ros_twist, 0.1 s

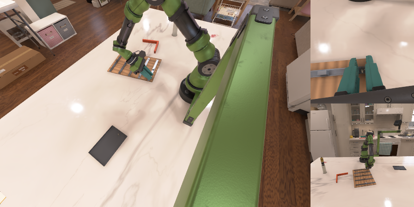R 272 37 33, -65 -18 -74, -27 96 0, 17. Camera 12 442 530, 24 -44 -87, -88 -48 0

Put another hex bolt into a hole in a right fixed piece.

twist: {linear: {x: 0.001, y: -0.001, z: -0.017}, angular: {x: 0.00, y: 0.00, z: 0.00}}
gripper: {position: 0.017}
